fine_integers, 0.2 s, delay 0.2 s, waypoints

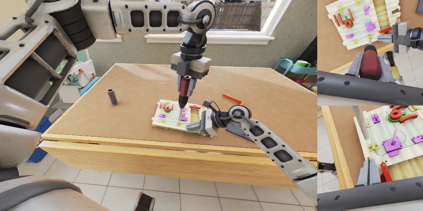R 459 -8 38, 0 71 -70, 100 0 0, 2. L 464 47 235, 1 -1 -100, -42 -91 1, 34. Base. Head 20 42. Camera 118 28 458, 70 25 -67, 34 -94 0
45874,-819,3826,-17528,-17577,-7399,180,46390,4700,23540,30573,-6771,125,3418,0,0,0,3419,7322

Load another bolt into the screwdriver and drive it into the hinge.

45929,-1241,5536,-17611,-17590,-7324,18,46484,4735,23940,30558,-6830,92,45,-1,6,0,3419,7322
